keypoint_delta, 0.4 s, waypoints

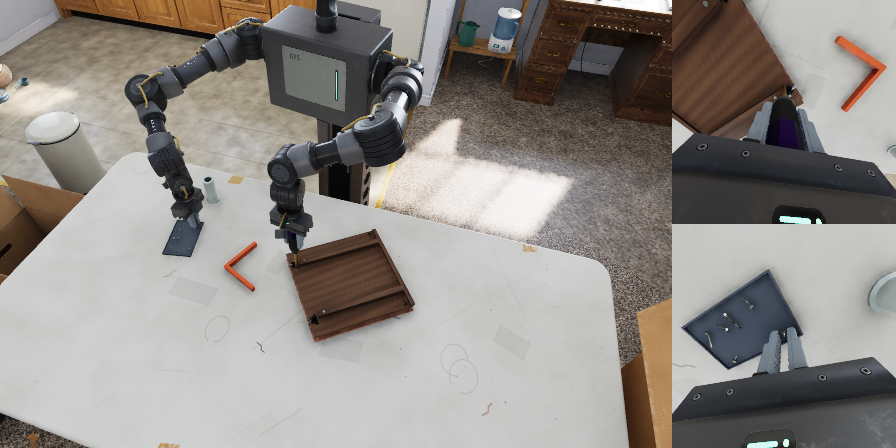R -471 1136 968, 0 100 0, 37 0 93, 11. L -112 997 779, 1 100 -1, -89 1 45, 33. Base. Camera 1166, 1 76 65, 100 -1 0

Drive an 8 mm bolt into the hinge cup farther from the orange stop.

R500510500500499499501499499 L501505500529499486470500516 B500500501
